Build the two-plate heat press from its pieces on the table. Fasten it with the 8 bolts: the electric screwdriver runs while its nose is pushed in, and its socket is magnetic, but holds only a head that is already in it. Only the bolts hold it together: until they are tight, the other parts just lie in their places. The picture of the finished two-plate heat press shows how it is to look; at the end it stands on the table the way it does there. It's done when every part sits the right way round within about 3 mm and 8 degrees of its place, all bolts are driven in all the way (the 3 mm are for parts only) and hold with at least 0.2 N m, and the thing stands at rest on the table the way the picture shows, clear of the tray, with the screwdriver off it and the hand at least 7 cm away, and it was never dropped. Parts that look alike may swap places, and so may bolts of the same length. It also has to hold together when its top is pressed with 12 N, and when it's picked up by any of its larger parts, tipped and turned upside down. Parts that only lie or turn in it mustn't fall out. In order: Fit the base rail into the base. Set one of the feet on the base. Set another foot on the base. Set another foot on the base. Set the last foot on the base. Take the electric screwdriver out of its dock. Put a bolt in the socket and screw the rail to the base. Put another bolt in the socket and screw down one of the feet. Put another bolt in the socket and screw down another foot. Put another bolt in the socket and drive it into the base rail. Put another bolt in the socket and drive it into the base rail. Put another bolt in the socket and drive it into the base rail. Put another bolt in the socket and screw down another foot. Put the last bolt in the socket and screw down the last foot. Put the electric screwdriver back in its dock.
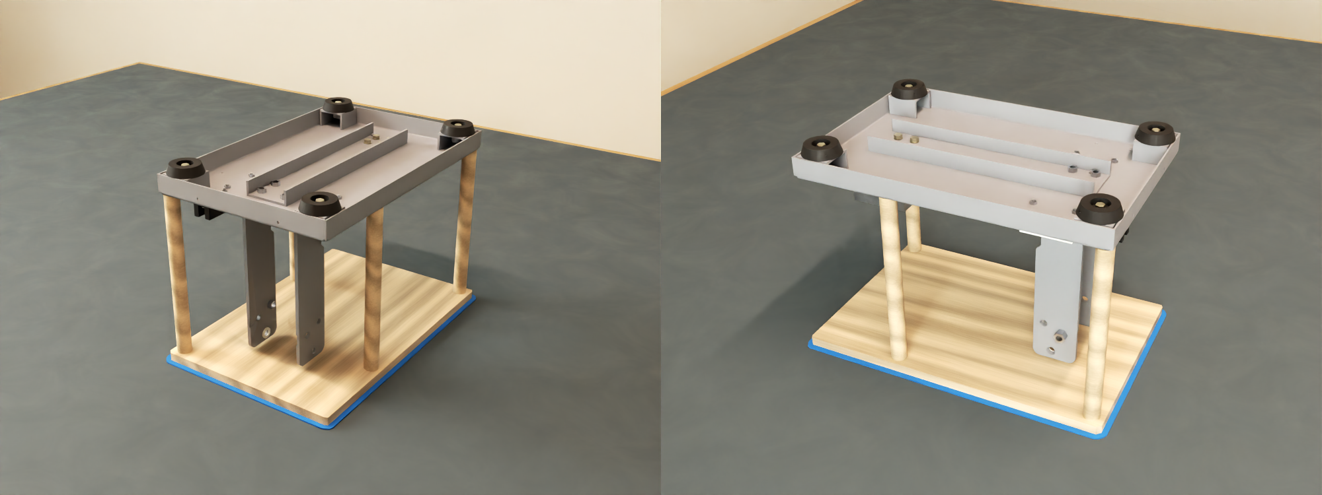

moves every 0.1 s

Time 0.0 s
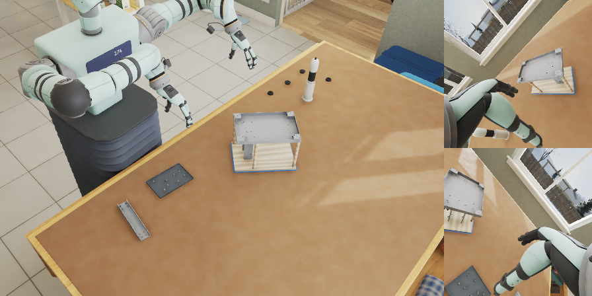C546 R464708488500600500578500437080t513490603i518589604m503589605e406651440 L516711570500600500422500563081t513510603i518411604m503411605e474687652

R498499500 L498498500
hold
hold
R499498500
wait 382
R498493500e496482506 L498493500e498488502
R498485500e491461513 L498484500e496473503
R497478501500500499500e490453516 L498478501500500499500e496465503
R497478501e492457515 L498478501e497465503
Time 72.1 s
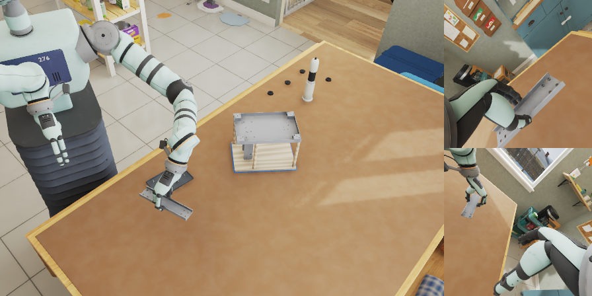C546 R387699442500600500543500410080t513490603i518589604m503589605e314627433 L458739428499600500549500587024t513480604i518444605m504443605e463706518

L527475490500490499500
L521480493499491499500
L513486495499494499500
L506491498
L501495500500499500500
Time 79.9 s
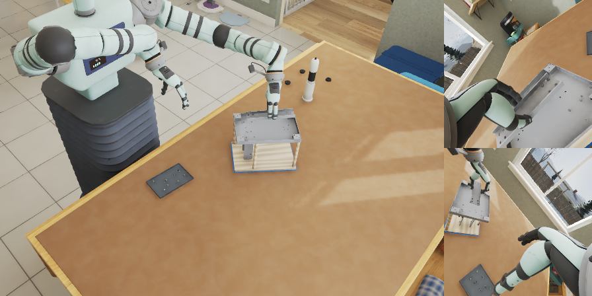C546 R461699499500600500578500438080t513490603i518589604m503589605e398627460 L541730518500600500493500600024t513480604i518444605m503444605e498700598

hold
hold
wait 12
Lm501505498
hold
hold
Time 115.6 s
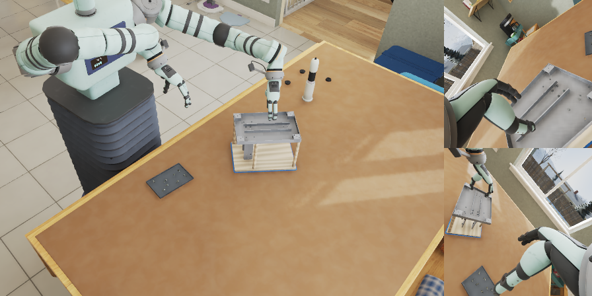C546 R463699503501600501579500439080t513490603i518589604m503589605e403627464 L542729521501600500493500600050t513492605i517429606m503429605e501700603

B498547529
B498555534
B498559536
B498558536
B498554534
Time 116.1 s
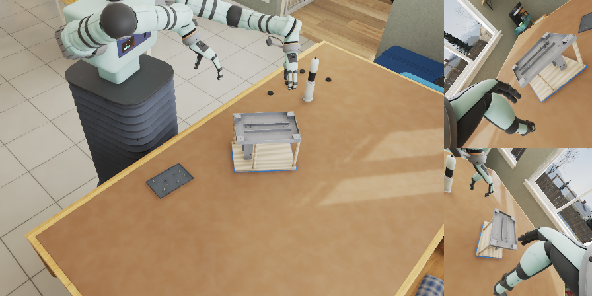C546 R486699537500600500586500449080t513490603i518589604m503589605e432627492 L563730564500600499482501598050t513492605i517429606m503429605e511700642

B498546528
B499535521
B500522513
B500510507
B502510507
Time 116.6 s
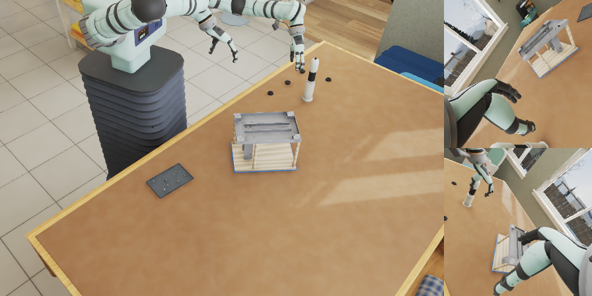C546 R499699562500600499590500456080t513490603i518589604m503589605e446627508 L573730595501600499474502597050t513492605i517429606m503429605e515700664

B504521513
B507535521
B509547529
B510554533
B510558535
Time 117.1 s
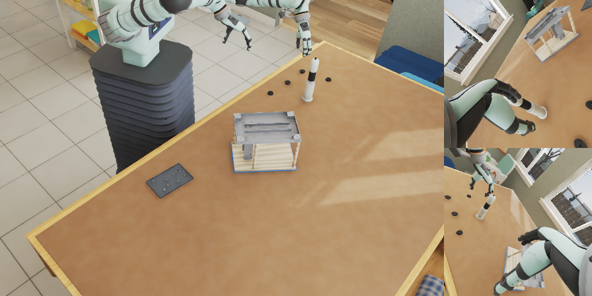C546 R515699587500600500593500464080t513490603i518589604m503589605e467627531 L586730626501600499466501594050t513492605i517429606m503429605e521700690

B510557535
B510553533
B508545529
B506534522
B504521513
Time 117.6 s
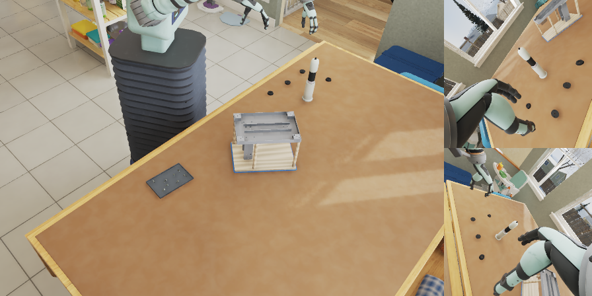C546 R531699621500600499597500475080t513490603i518589604m503589605e490627558 L597730669501600499455501589050t513492605i517429606m503429605e526700725

hold
hold
hold
hold
hold
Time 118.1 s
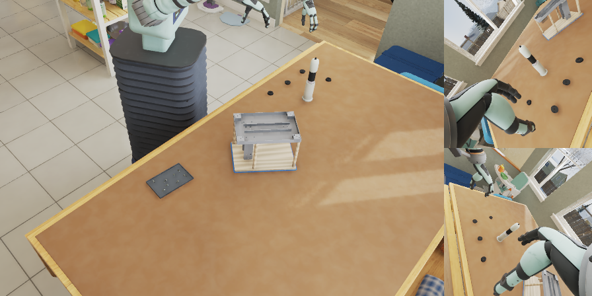C546 R532699622500600500597500476080t513490603i518589604m503589605e491627561 L597729670501600500455501589050t513492605i517429606m503429605e526700727

hold
hold
hold
hold
hold
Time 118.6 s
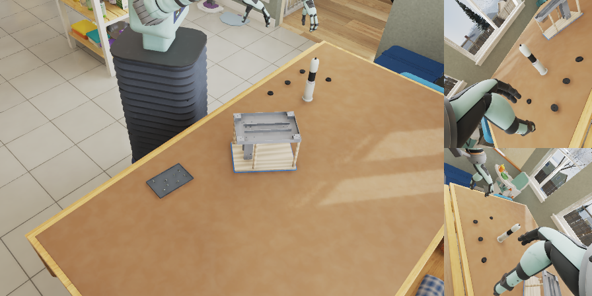C546 R532699623500600500597500476080t513490603i518589604m503589605e492627561 L597729671501600499455501589050t513492605i517429606m503429605e526700727

hold
hold
hold
hold
hold
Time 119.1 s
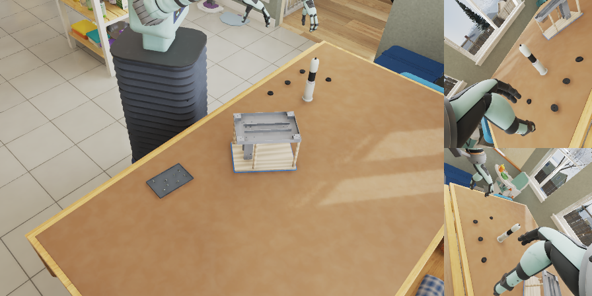C546 R532699623500600500597500476080t513490603i518589604m503589605e492627561 L598730671501600499455501589050t513492605i517429606m503429605e526700727

Ri499500500m500492500
Ri497500500m500471494
Ri496500500m501453476
Ri496500500m502456463
Rm502474466
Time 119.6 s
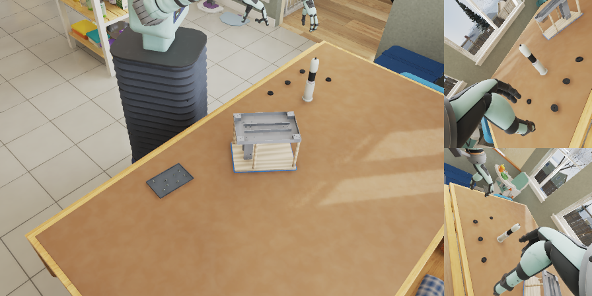C546 R532699623500600500597500476062t513490603i514589604m505540578e492627561 L597730671501600499455501589050t513492605i517429606m503429605e526700727

hold
hold
Rm500500495
hold
hold
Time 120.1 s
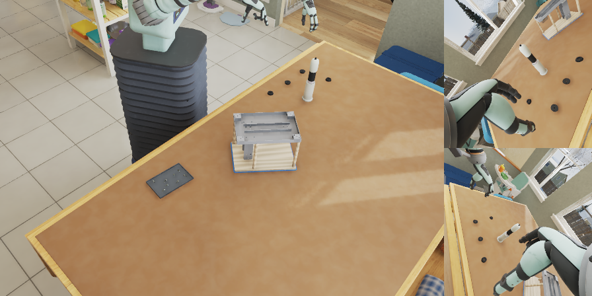C546 R532699623500600500597500476060t513489603i513588604m505537563e492627561 L597729671501600499455501589050t513492605i517429606m503429605e526700727

hold
hold
R498500501502501501500
R495504505505502504500e503505499
R492510511511504508500e505508498
R488514518517508512500e507513496
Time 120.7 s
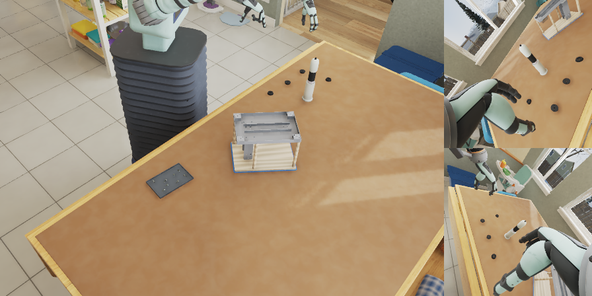C546 R530702627491599512595512471060t513489603i513588604m505537563e493629561 L597729671501600499455501589050t513492605i517429606m503429605e526700727

R485515524523511516500e508518495
R482515531528515521500e510523493
R480511538533521526500e511527493
R481504543538526531500e510531492
R486496546541532537500e510536490
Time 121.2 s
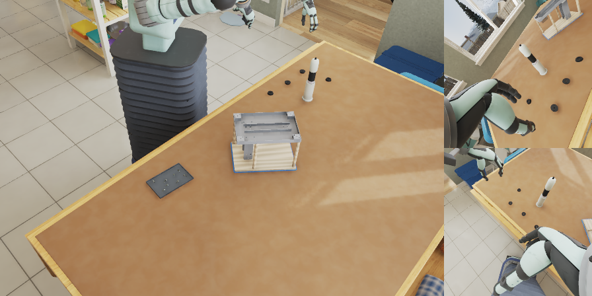C546 R520707649468562571561571465060t513489603i513588604m505537563e498641558 L597730671501600499455501589050t513492605i517429606m503429605e526700727

R496485546543538543500e509540490
R509475542545543548500e507542490 Le501499498
R525472531545547553500e505547489
R544473517544550559500e503552489
R559478500544551562500
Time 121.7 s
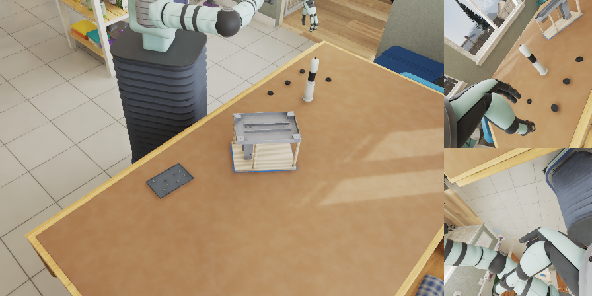C546 R536692667533481592462587531060t513489603i513588604m505537563e502662554 L598729671501600499455501589050t513492605i517429606m503429605e526700727

R568496482544553565500
R571514464543553567500
R565535451541552566500e490550493
R554555442539551564500
R537571439536550561500e486546496
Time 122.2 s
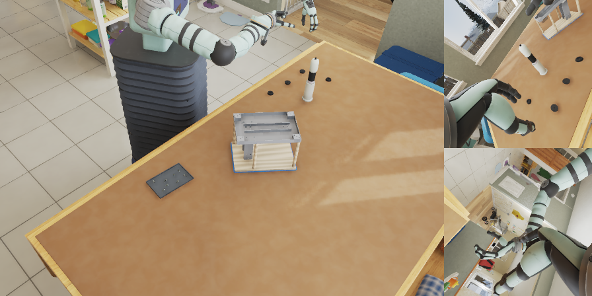C546 R572712642593532515491481598060t513489603i513588604m505537563e498689550 L597730671501600499455501589050t513492605i517429606m503429605e526700727

R519578441533548557500
R501580447529545552500e484537499
R486577455524541546500
R477569463519537541500e485527501
R472558470515532536500
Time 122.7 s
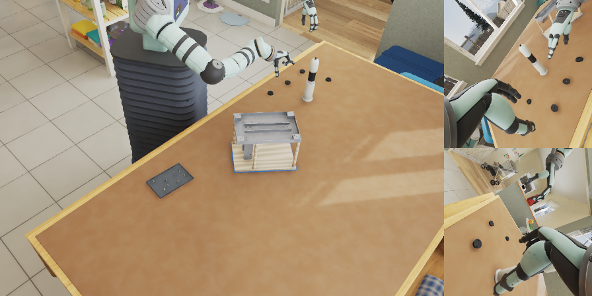C546 R567755617533594494581476554060t513489603i513588604m505537563e489708549 L597729671501600499455501589050t513492605i517429606m503429605e526700727

R471546478511526529500
R475535485507520523500
R481523490504514516500
R488511495503508509500
R495503498
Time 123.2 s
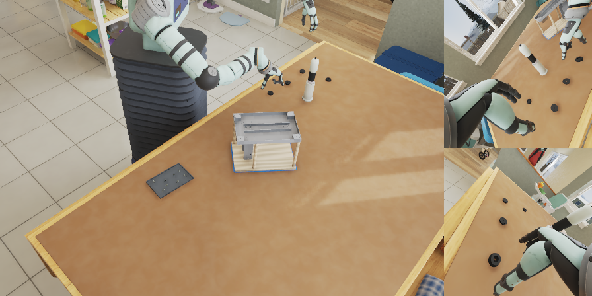C546 R556769611500600501596500527060t513489603i513588604m505537563e484714549 L597729671501600499455501589050t513492605i517429606m503429605e526700727

hold
hold
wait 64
Rt500505501i500495501
Rt500509500i500490496
Rt500511496i500488492
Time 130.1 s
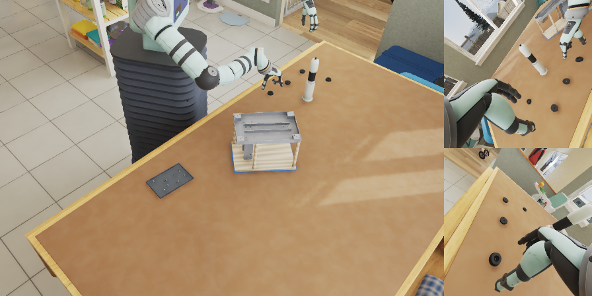C546 R556769611500600500596500527049t513496604i513579605m505537563e484715549 L597729671501600499455501589050t513492605i517429606m503429605e526700727

Rt500513489i500491489
Rt500512487i500491488
Rt500511490i500491493
Rt500502499i500498499
Rt500507499i501493498m500500498
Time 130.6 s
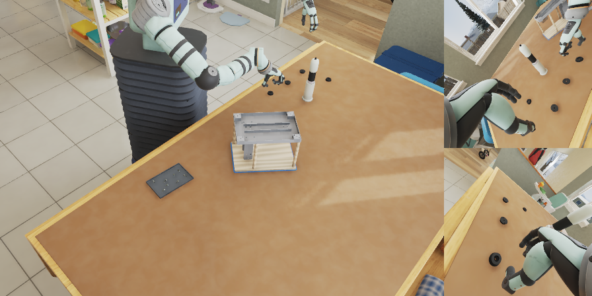C546 R556769611500600500596500527029t513510593i513567593m505537563e484715549 L597729671501600499455501589050t513492605i517429606m503429605e526700727

Rt501517495i503484494m500500497
Rt502523491i504478490
Rt500499498i499503500m500500501
Ri498511504
Rt499487503
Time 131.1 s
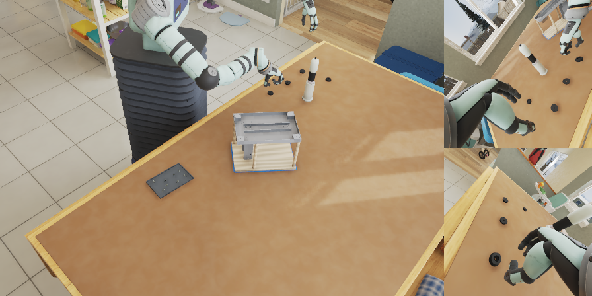C546 R556769611500600500596500527018t514518590i514561591m505537562e484715549 L597729671501600499455501589050t513492605i517429606m503429605e526700727

Rm500500501
hold
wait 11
R499499500
R498503501
R498509503
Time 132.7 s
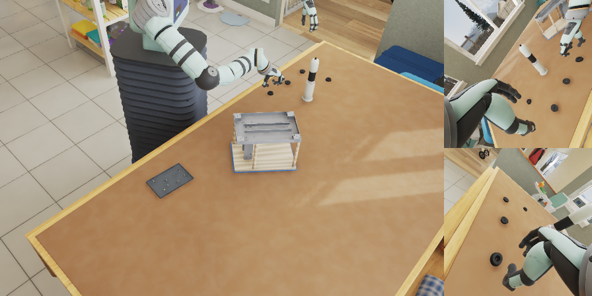C546 R556771611500600500596500527023t513515590i513564591m505537562e484715550 L597729671501600499455501589050t513492605i517429606m503429605e526700727

R497515506499500501500
R497519507
R497518506
R498515503
R498512501
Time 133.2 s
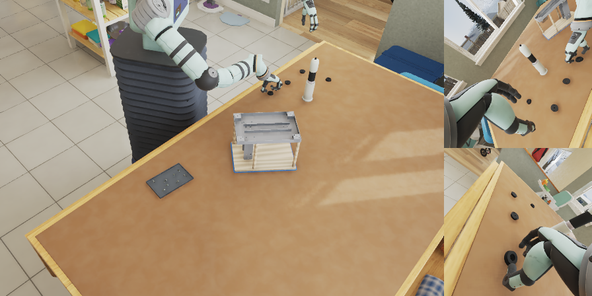C546 R555780614499600500596501527023t513514590i513564591m505537562e483719555 L597730671501600499455501589050t513492605i517429606m503429605e526700727

R498508500
R499505500
R499504500
R499502499
hold
hold
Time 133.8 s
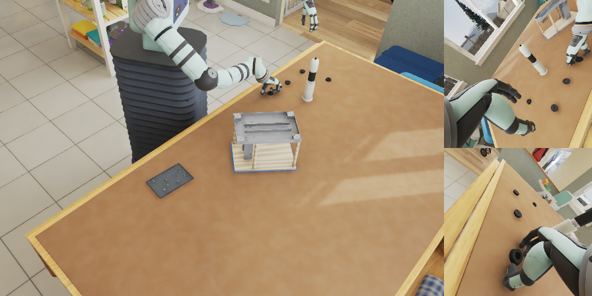C546 R555784614500600500596500527023t513514590i513564591m505537562e483721556 L597729671501600499455501589050t513492605i517429606m503429605e526700727

hold
hold
hold
hold
hold
hold
Ri499500501
hold
hold
hold
Ri499501501
hold
hold
hold
hold
hold
Ri499501501
Ri499501502
hold
hold
hold
hold
hold
hold
hold
Ri500502500
hold
hold
hold
hold
Ri499501501
hold
hold
hold
hold
hold
Ri499501502
hold
hold
hold
hold
Ri499502501
hold
hold
hold
hold
hold
hold
Ri499502500
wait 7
Ri499501501
Rt500504500i500496501
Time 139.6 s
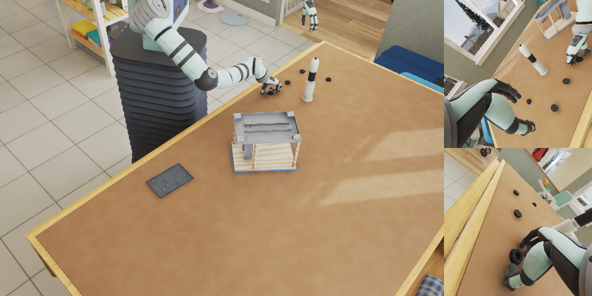C546 R555784614500600500596500527023t513514590i513564591m505537562e483721556 L597729671501600499455501589050t513492605i517429606m503429605e526700727

hold
Ri501495500
Rt501502500i501495500
Ri501495500
R498500499t500502500i500496500
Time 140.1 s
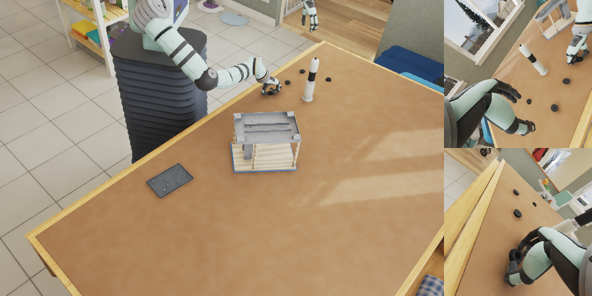C546 R555784614500600500596501527016t514519590i514558591m505537562e483721556 L597729671501600499455501589050t513492605i517429606m503429605e526700727

Rt500503500i500496500
Rt500503500i500496501
Rt500503500i500496501
Rt500500499i500499500
Rt500503499i500497499m500500499
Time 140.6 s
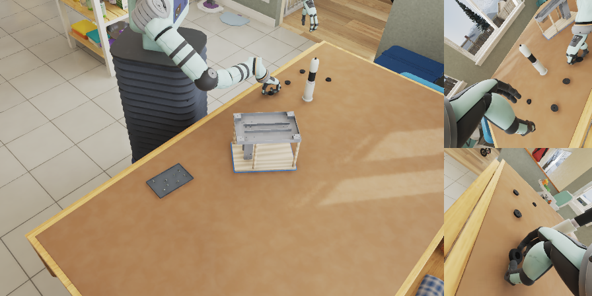C546 R555784614500600500596501527013t514520591i514556592m505537562e483721556 L597729671501600499455501589050t513492605i517429606m503429605e526700727

Rt501505498i501495498m500500497
hold
Rt501506498i501494498m500500497
Rm500500497
hold
Rm500500497
Ri501493498
Rm500500498
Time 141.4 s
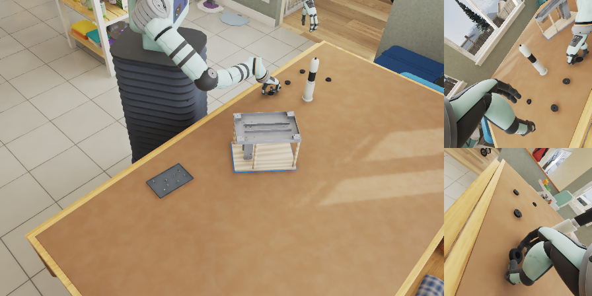C546 R555784614499600499596501527013t514521591i514557591m505537556e483721556 L597729671501600499455501589050t513492605i517429606m503429605e526700727

Rm500500498
Rm500500498
hold
Rm500501498
hold
Ri501494498
R499499499t500504498
R499496499t500504499i500495499
R499493499t500503499i500496499m500500501
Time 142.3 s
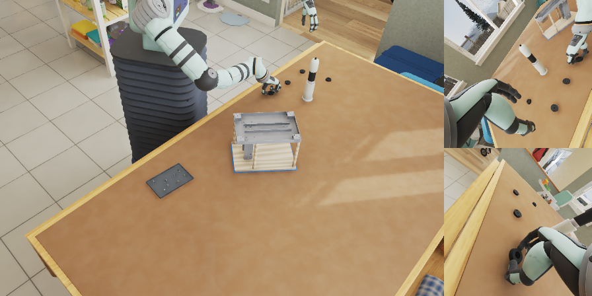C546 R555783614499600500596501527014t514521591i514557592m505538552e483721556 L597730671501600499455501589050t513492605i517429606m503429605e526700727

R499491499
R498489500t500502499m500500502
R498488500501500500500m500499502
R499491499i501497499m500499502
Rm500499502
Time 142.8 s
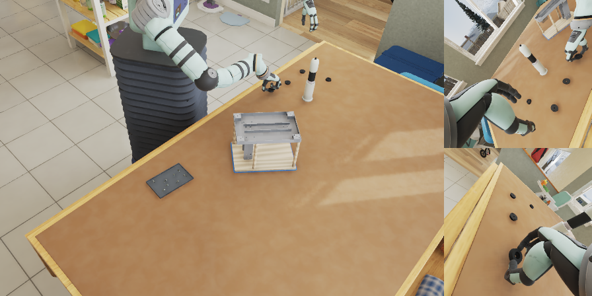C546 R555779614499600500596501527013t514521591i514556592m505537555e483719554 L597729671501600499455501589050t513492605i517429606m503429605e526700727

R499498500
hold
Rm500500501
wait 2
Ri500497499
Li500499500m500501500
Lt500505500i499495500m500509498
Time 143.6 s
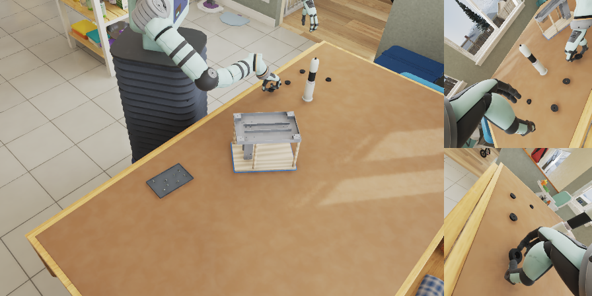C546 R555779614499600500596501527013t514521591i515557592m505537557e483719554 L597729671501600499455501589050t513492605i517429606m503429605e526700727

Lt500511500i497488500m501527483
Lt500516499i496486499m502532467
Lt500515498i496487498m502524462
Lm501510473
hold
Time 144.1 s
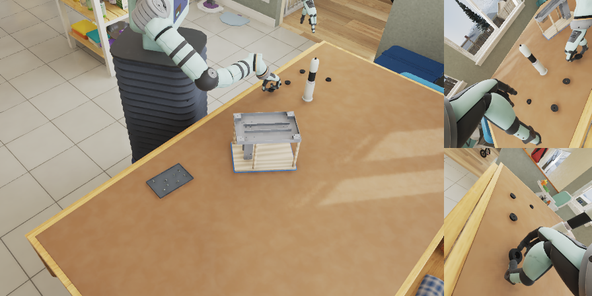C546 R555779614499600500596501527013t514521591i514557592m505537557e483719554 L597729671501600499455501589059t513509603i513412604m505463567e526700727

Lt500502500m500501495
Lm500500498
hold
hold
hold
hold
hold
hold
Rt500501499
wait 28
L499499499
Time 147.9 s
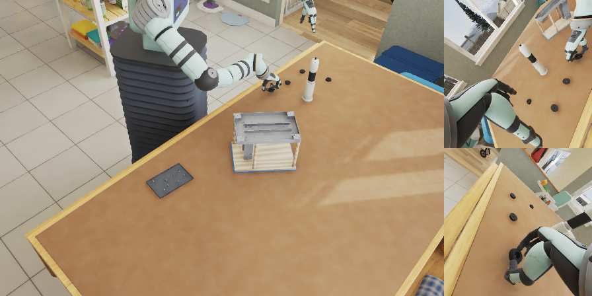C546 R555779614499600500596501527013t514521591i514557592m505537557e483719554 L597730671501600499455501589061t513511603i513411604m505463562e526700727

L500502495498498498500
L503506489495494495500
L506510483491491491500
L507511477486489487500e488523500
L506508474483488483500
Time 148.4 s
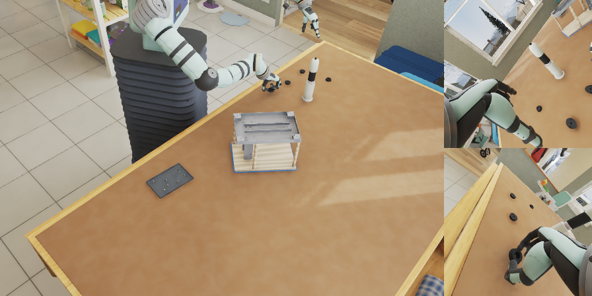C546 R555779614499600500596501527013t514521591i514557592m505537557e483719554 L601735662517597484444523580061t513511603i513411604m505463562e523707727

L503502473480488480500e480530501
L498494475477490479500e478530502
L492488479477493479500e477528501
L488484483478495480500e478525500
L486481487481497483500
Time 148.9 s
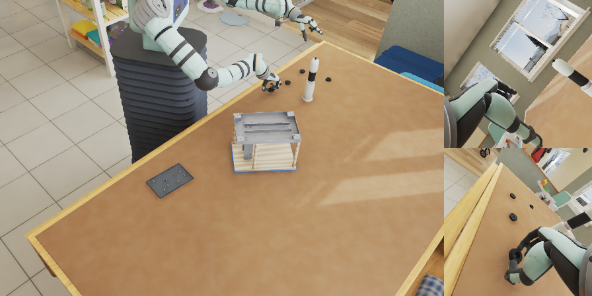C546 R555779614499600500596501527013t514521591i514557592m505537557e483719554 L600729650553572455451569553061t513511603i513411604m505463562e511722728

L487485492486499487500e486514500
L491490496492499492500
hold
L498498499499500499500
hold
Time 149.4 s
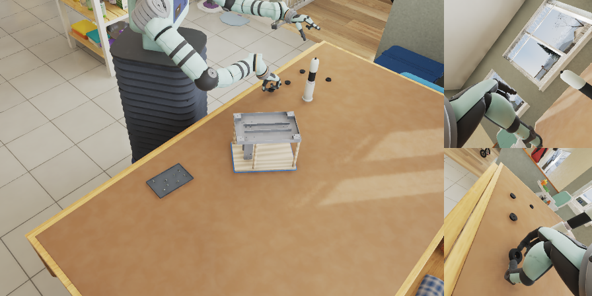C546 R555779614499600500596501527013t514521591i514557592m505537557e483719554 L598726648560561448458579545061t513511603i513411604m505463562e506727727

L499498500
hold
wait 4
L496495498497500498500
L488487496491500492500
L478478496485500486500
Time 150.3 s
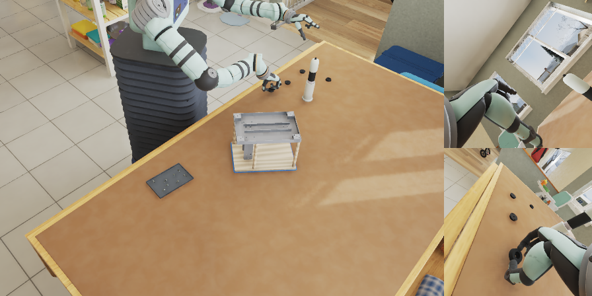C546 R555779614499600500596501527013t514521591i514557592m505537557e483719554 L597724647562558446460582542061t513511603i513411604m505463562e504729727

L468470498480501481500e479515502
L463467501478501480500
L466472503481502483500
L478483503488501489500
L490492501495501495500
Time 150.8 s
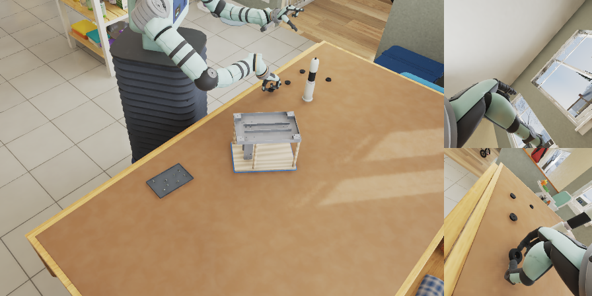C546 R555779614499600500596501527013t514521591i514557592m505537557e483719554 L581709648572517433488599512061t513511603i513411604m505463562e493736728

hold
hold
hold
hold
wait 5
R499496500 Lt500495501i500505501
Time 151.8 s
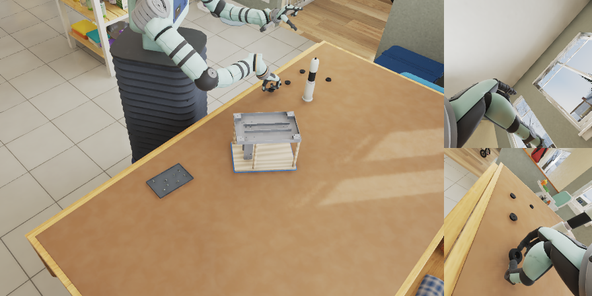C546 R555779614499600500596501527013t514521591i514557592m505537557e483719554 L580708648572513432491599509061t513511603i513411604m505463562e493736728

R499491500 Lt500490501i500510501
R499487499 Lt500487501i500511501
R499484499e504492495 Lt500487500i500512500
R499482500 Lt500488500i500513500
R499482500 Lt500487500i500513500
